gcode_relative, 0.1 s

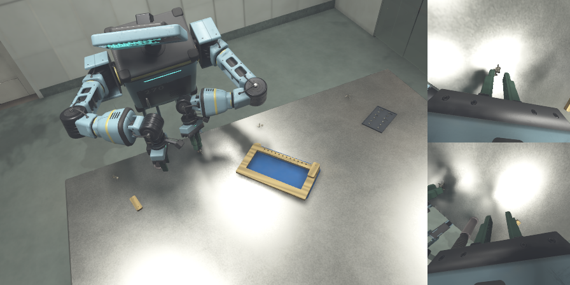R 561 -110 197, 1 -1 -100, 94 -34 1, 30. L 388 50 40, 40 1 -92, 58 -78 24, 20. Base. Camera 1403 -82 1197, -65 13 -75, 33 94 -12

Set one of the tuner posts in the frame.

T2 G91 G1 X0.0 Y0.5 Z-3.9
